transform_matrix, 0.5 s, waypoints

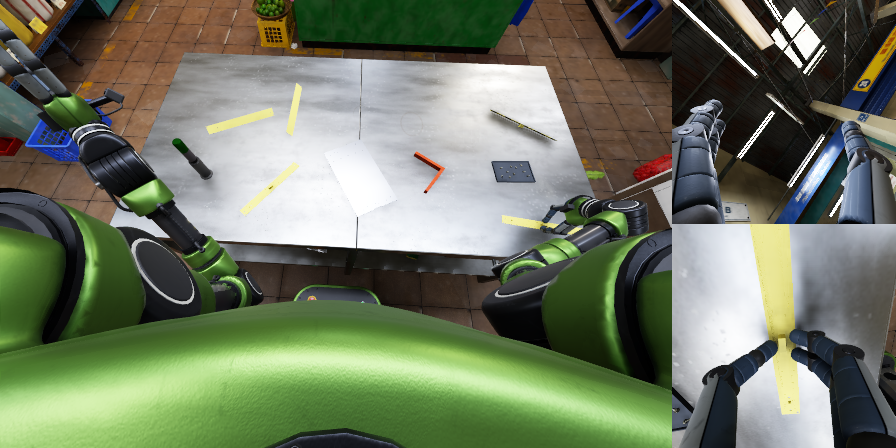R 432 -729 781, 0 0 -100, -99 13 0, 13, tips 0 -16 146, 12 15 147, -12 15 147. L 449 528 1336, 43 28 86, 53 70 -49, 126, tips 0 75 145, 12 -74 147, -12 -74 147. Base. Camera 89 2 1559, 36 2 -93, 6 -100 0
right matrix: -0.132 -0.991 -0.001 0.432 -0.991 0.132 0.002 -0.729 -0.002 0.002 -1.000 0.781; gripper: 0.013; thumb: 0.000 -0.016 0.146; index: 0.012 0.015 0.147; middle: -0.012 0.015 0.147
left matrix: 0.736 0.526 0.428 0.449 -0.660 0.698 0.278 0.528 -0.152 -0.487 0.860 1.336; gripper: 0.126; thumb: 0.000 0.075 0.145; index: 0.012 -0.074 0.147; middle: -0.012 -0.074 0.147
base: 0.000 0.000 0.000

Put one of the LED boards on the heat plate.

right matrix: -0.132 -0.991 -0.001 0.434 -0.991 0.132 0.002 -0.729 -0.002 0.002 -1.000 0.776
left matrix: 0.736 0.526 0.427 0.449 -0.660 0.698 0.278 0.528 -0.152 -0.487 0.860 1.336
